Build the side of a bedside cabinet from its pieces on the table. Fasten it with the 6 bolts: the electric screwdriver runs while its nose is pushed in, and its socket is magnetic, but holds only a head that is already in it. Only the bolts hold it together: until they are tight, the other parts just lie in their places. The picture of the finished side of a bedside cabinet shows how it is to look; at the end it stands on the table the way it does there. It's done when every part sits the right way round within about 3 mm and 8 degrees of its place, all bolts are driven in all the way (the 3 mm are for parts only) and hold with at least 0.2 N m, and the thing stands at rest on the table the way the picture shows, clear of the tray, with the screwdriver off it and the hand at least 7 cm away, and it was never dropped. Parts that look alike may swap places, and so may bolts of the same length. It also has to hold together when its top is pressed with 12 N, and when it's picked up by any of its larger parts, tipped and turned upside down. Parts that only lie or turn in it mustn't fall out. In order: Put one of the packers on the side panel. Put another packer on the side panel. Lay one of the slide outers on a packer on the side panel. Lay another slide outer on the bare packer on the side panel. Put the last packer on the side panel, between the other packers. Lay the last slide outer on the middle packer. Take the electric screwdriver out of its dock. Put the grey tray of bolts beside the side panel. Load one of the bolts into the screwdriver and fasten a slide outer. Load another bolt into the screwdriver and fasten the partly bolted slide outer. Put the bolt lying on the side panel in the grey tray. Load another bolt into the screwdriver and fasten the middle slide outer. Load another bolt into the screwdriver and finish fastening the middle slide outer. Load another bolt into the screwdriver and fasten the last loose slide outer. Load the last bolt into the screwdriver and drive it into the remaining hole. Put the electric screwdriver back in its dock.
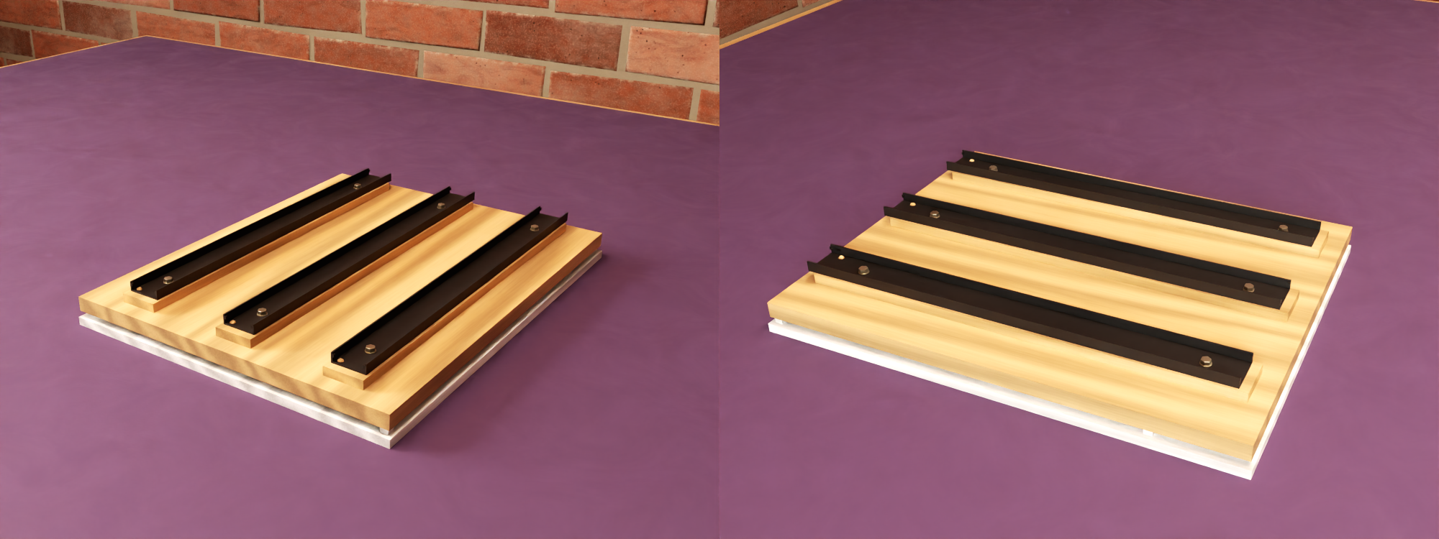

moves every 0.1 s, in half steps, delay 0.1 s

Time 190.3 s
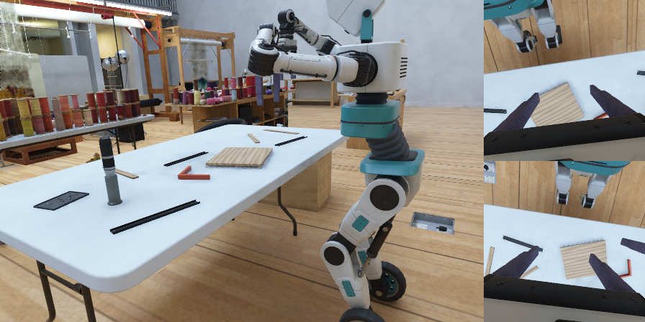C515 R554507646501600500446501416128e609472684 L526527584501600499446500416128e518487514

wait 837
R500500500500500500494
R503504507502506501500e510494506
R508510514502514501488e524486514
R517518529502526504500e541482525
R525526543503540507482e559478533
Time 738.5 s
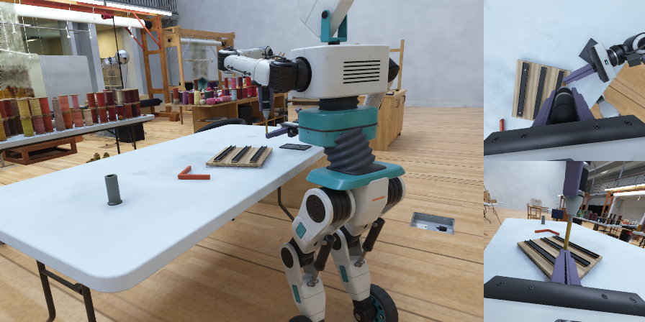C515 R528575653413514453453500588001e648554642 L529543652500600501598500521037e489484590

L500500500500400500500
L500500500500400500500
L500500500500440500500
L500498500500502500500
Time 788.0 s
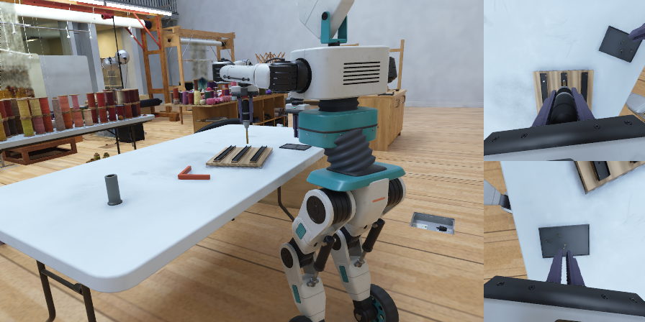C515 R572585683500600499433501574010e644518662 L504556658500600501599500488037e483495587

R503524499500512500500
R503532499500514500500
R501534498500516500500
R501532498500514500500
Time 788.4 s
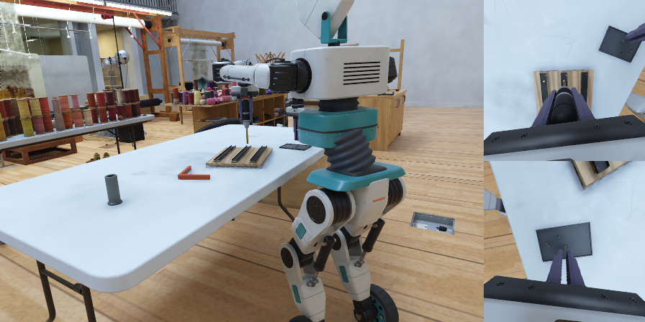C515 R572590682500600499439501579010e644520661 L504556658500600501599500488037e483495587

R501526498500508500500
R501518498502504501500
R500512500
R500510500
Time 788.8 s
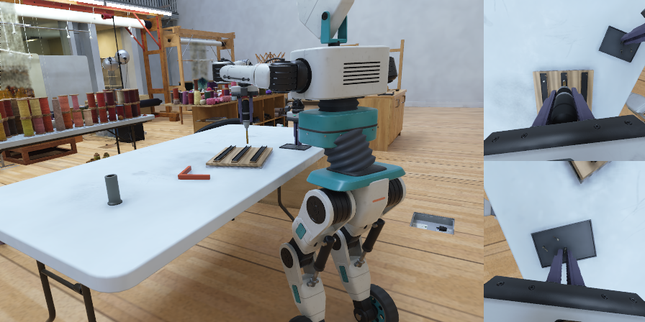C515 R572596682500600499445501584010e644523661 L503556658500600501599500488037e483495587

R498506499
R500504500
R500504500500500500490
hold
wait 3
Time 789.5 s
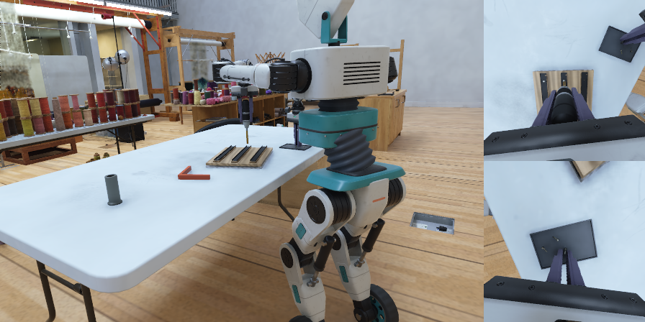C515 R572597682500600499445501584010e644523661 L504556658500600501599500488037e483495587

R501504498
hold
hold
hold
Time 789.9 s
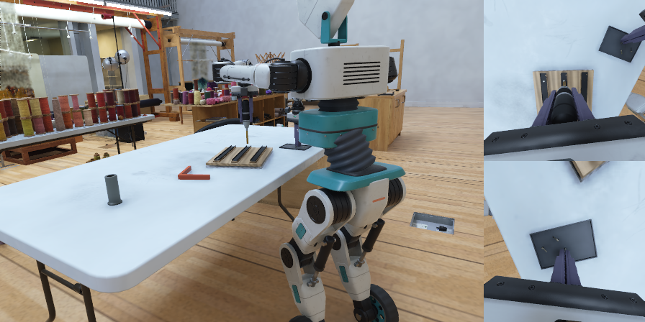C515 R572597682500600499445500584001e644523661 L504556658500600501599500488037e483495587

hold
hold
hold
hold
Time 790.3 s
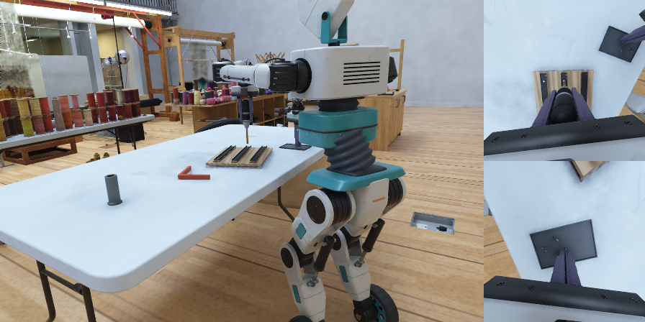C515 R572597682500600499445500584001e644523661 L504556658500600501599500488037e483495587

hold
hold
R501502498 L504494498
R501494498 L510488495
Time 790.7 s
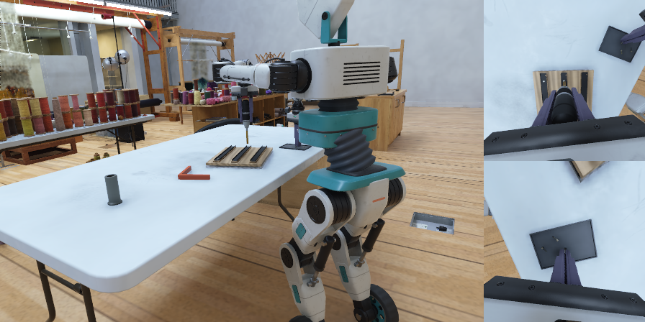C515 R572597682500600500445500584002e644523661 L504556658500600501599500488037e483495587

R501484498 L521476492
R498470499 L535464488
R497462498498500503500 L549454485
R491462495495502509500 L558446481
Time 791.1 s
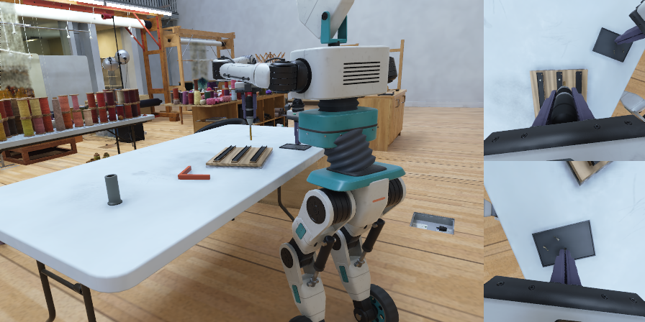C515 R572592682499600499445500584002e644522661 L510551656500600501599500488037e483493587

R483466490490502517500 L561442481
R474474482484502526500 L559444480
R466484475480502533500 L554456481
R458490472478502540500 L543472486
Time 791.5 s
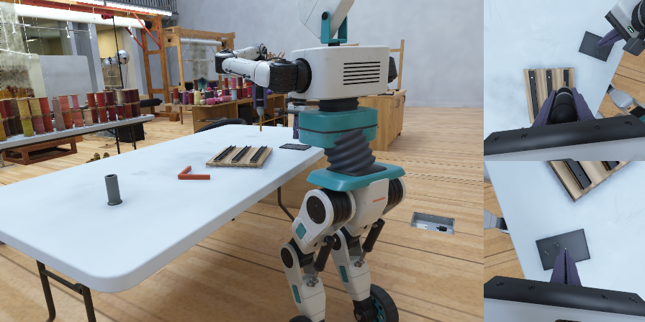C515 R568586679484598490446500584002e648521661 L523539652500600501599500488037e486487588

R455492470476502544500 L528490492
R456490469475504546500 L515506495
R458488470475504546500 L505514499
R459486471476502544500 L500512500
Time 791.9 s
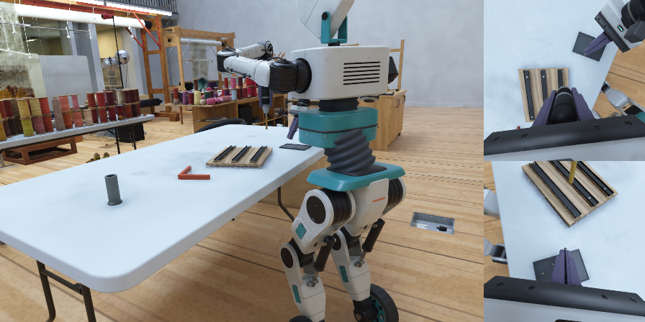C515 R558583672453584474449498586002e656528658 L528538650500600501599500487037e488485590

R458486472474502543500 L500508500
R458486472474502543500
R459484471474502543500
R459482471474502543500
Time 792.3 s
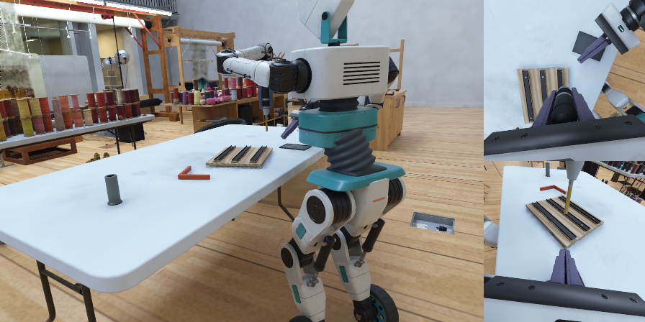C515 R548580666429558460450499587002e660537652 L528540650500600501599500488037e488486590

R463484473475502541500
R464484474476502539500
R465486477479502534500
R465490477486502524500
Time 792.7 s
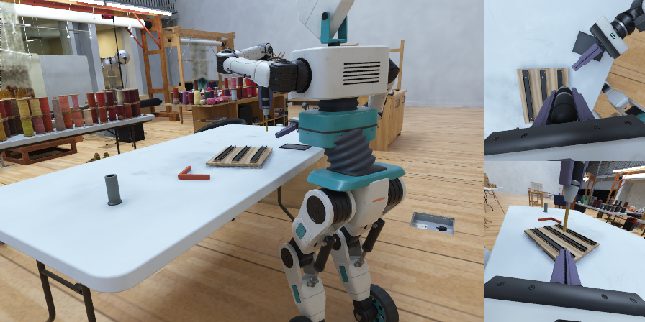C515 R539576659415522453452500588002e655551644 L528540650500600501599500488037e488486590

R467492478491502515500
R467496480
R468498483499500502500
R473498483
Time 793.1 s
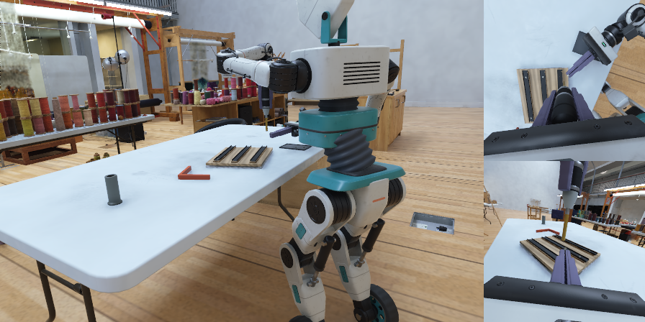C515 R533575655413514453453501588002e651555642 L528540650500600501599500488037e488486590

R479498488
R485500493
R491500495
hold
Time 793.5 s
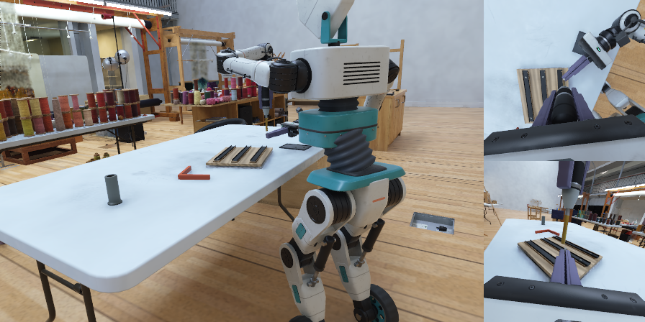C515 R528575653413514453453501588002e648555641 L528540650500600501599500488037e488486590

hold
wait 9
L499498502
L501500503
L501502505
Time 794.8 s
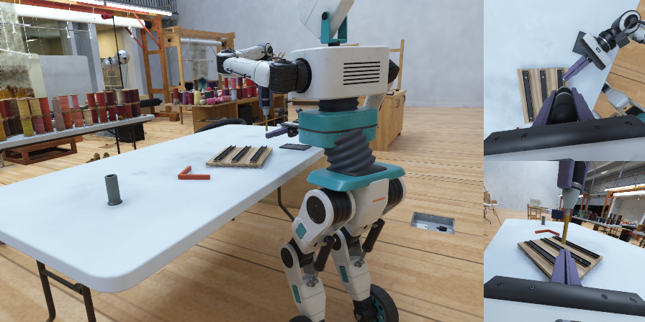C515 R528575653413514453453501588002e648555641 L528540650500600501599500488037e488486590

L500504507
L500504507
R500498500 L501502505
L501502503
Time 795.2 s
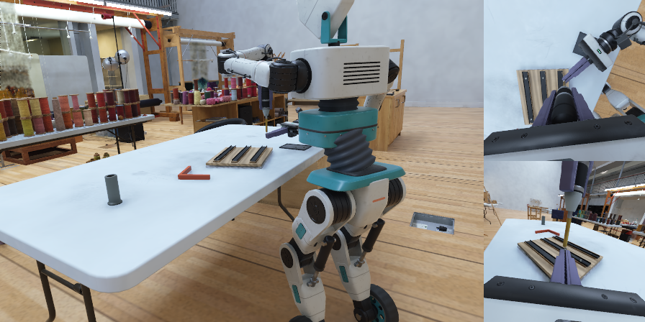C515 R528575653413514453453501588002e648555641 L528542652500600501599500488037e489487591

L500502500
L500502500
L497502501
L498500499
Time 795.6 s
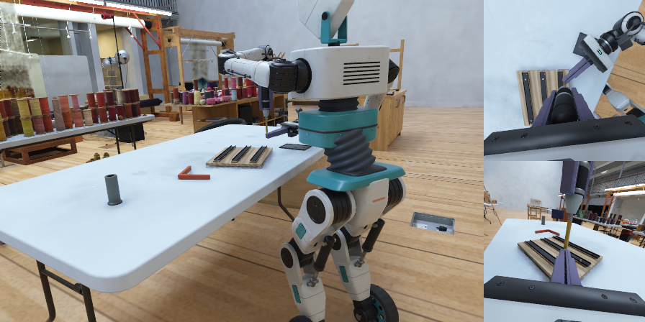C515 R528575653413514453453501588002e648555641 L528542652500600501599500488037e489487591

L500500496
hold
L503500499499500502500
L503500502
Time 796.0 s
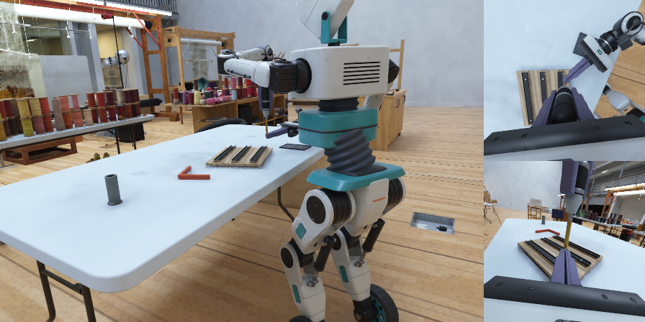C515 R528575653413515453452501588002e648555641 L528542652500600501599500488037e488487590

L501500505
L496500502
L494500499
L496500495
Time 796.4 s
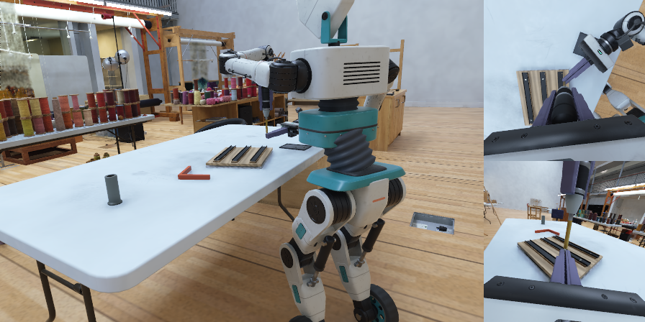C515 R528575653413515453453501588002e648555641 L528542653500600500599500487037e489487591

L501500494
R502498501501500503500 L502502497
L502504501499498502500
R500498500499500502500 L499504502497466501500
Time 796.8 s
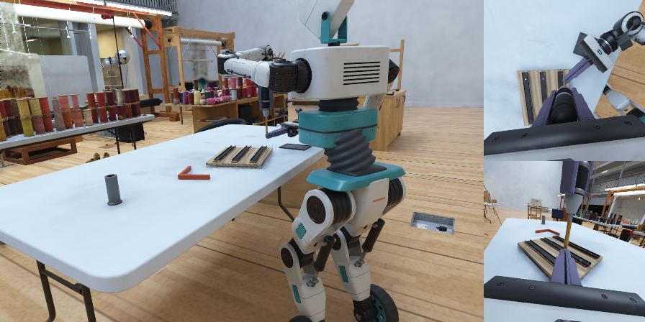C515 R528575653413515453452500588002e648555641 L528542652500600501599500488037e488487590

R500496500 L500504500499424502500
L501502498499404502500
L500500500500402500500
L500502500500402500500
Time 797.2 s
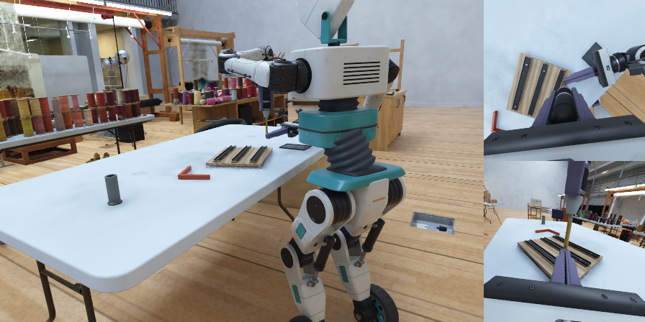C515 R528575653413514453452500588001e648555641 L529543652500600501594500535037e489487591

L500502500500404500500
L501502498500452500500
L501502498500510500500
L500502500500512500500
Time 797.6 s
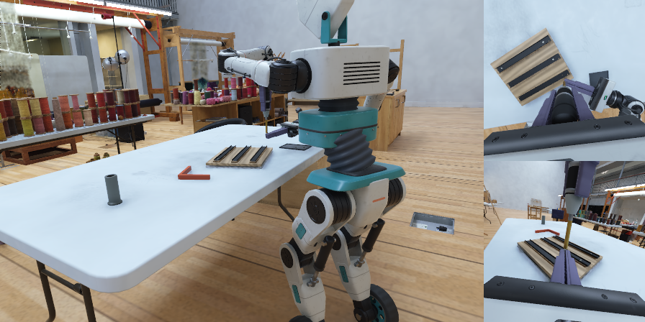C515 R528575653413514453452500588002e648555641 L529543652499600500558500582037e489486590

L502502501500484500500
L503502499499494502500
L501502498500524500500
L501502498500520500500
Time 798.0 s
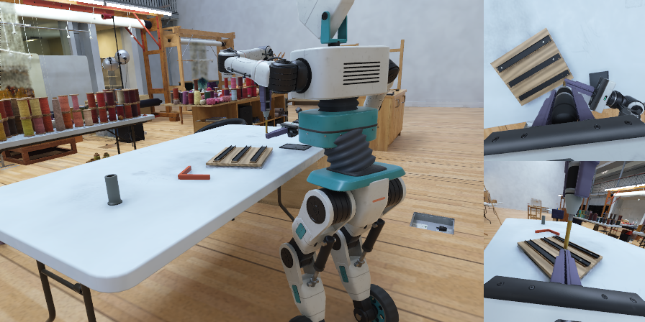C515 R528575653413514453452500588002e648555641 L529543652499600500559500581037e489486591

L500502500500496500500
L500502500500490500500
hold
hold
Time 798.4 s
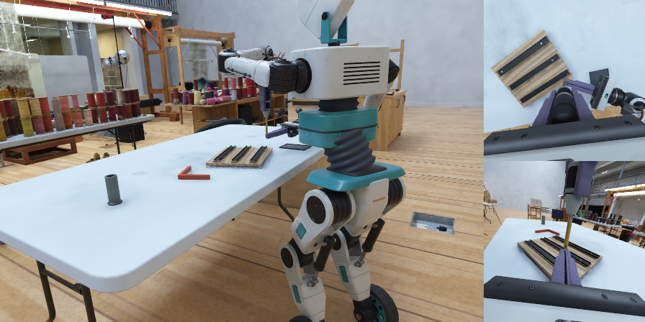C515 R528575653413514453452500588002e648555641 L529543652499600500562500579037e489486590

hold
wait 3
L501502498500504500500
L501502498500534500500
L500502500500572500500
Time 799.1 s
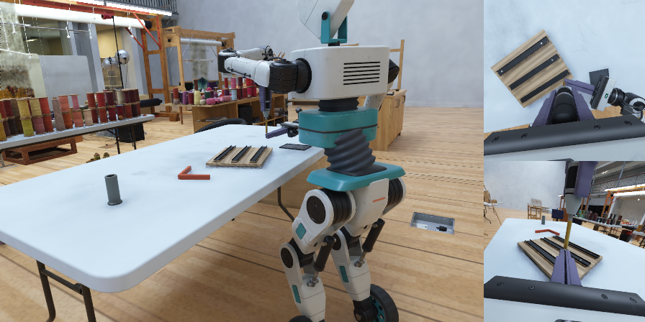C515 R528575653413514453452500588002e648555641 L529543652499600501564500577037e489486590

L500502500500594500500
L500502500500602500500
L500502500500602500500
L500502500500598500500
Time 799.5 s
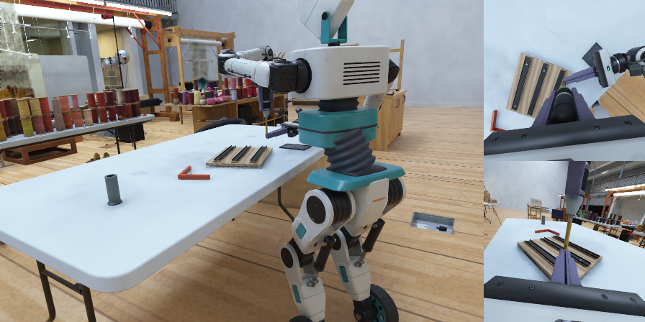C515 R528575653413514453452500588001e648555641 L528543652500600501598500517037e489487591

L500500500500552500500
L501500498500494500500
L501502498500490500500
L500502500500516500500
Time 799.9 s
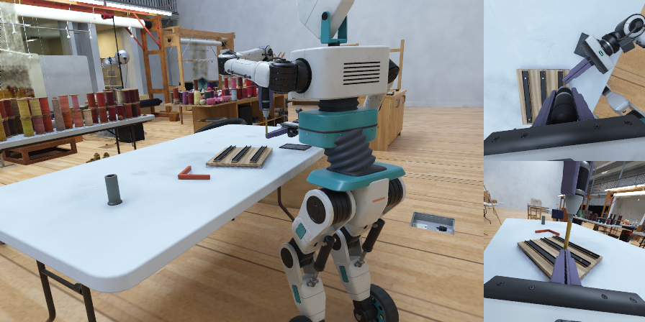C515 R528575653413514453452500588002e648555641 L528543652500600501600500491037e489488591

L500502500500508500500
L500502500500480500500
hold
L500500500500504500500
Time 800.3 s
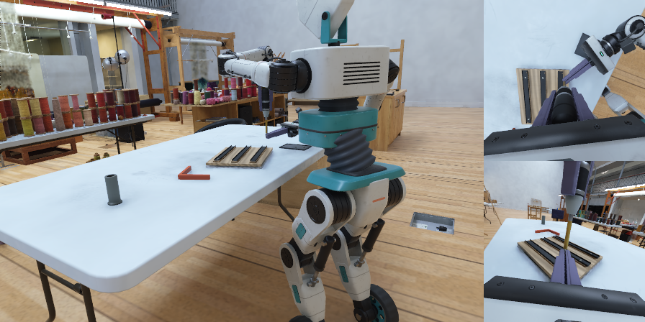C515 R528575653413514453452500588002e648555641 L528543652500600501600500495037e489488591

L501500498500512500500
hold
hold
hold
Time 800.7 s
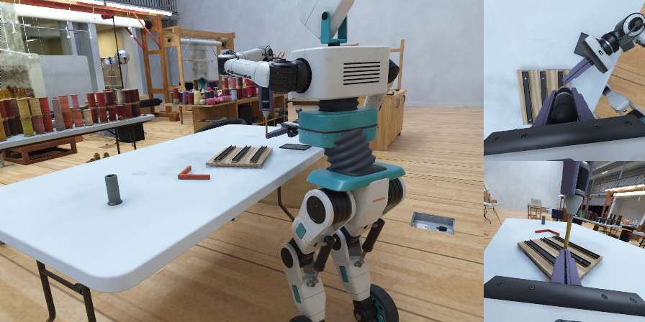C515 R528575653413514453452500588002e648555641 L528543652500600501599500490037e489488591

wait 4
L500500500
L500498500500502500500
L500496500
L501492498
L501488498500502500500
L500486496
